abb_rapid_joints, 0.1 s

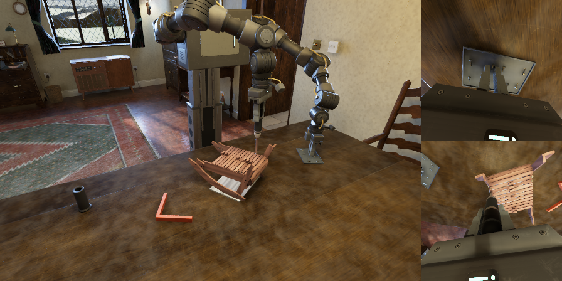R joints 104 -1 -120 80 -62 18 -38, 558 -34 297, 1 1 -100, 50 -87 0, 31. L joints 58 34 -91 65 -61 -16 -1, 519 339 17, 0 1 -100, 89 -46 0, 9. Torso joints 870. Base. Camera 1287 -552 657, -81 34 -47, 40 92 -2
T_ROB_R: MoveAbsJ [103.9,-0.8,-120.0,80.2,-61.7,18.4,-37.9], vmax, fine, tool0;
T_ROB_R: g_MoveTo 30.7;
T_ROB_L: MoveAbsJ [57.7,34.2,-90.8,64.7,-61.0,-15.7,-1.0], vmax, fine, tool0;
T_ROB_L: g_MoveTo 9.4;
Set_torso [870.2];
Set_base [0.0,0.0,0.0];

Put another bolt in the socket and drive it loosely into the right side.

T_ROB_R: MoveAbsJ [103.5,-1.1,-120.2,79.7,-61.6,18.4,-38.1], vmax, fine, tool0;
T_ROB_R: g_MoveTo 0.0;
T_ROB_L: MoveAbsJ [57.6,33.9,-90.9,64.0,-60.7,-15.5,-1.3], vmax, fine, tool0;
T_ROB_L: g_MoveTo 9.7;
